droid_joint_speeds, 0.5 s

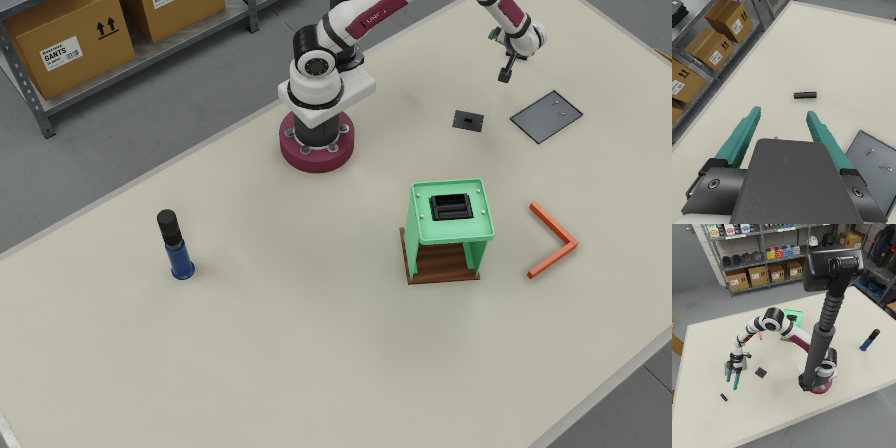R joints -58 44 97 45 60 -119, 101 478 873, -52 46 -72, 82 50 -27, 68. Camera 899 -643 2135, -43 33 -84, 61 79 0

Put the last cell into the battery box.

[-0.32, 0.64, -0.79, 0.11, 0.08, -0.54, 0.15]
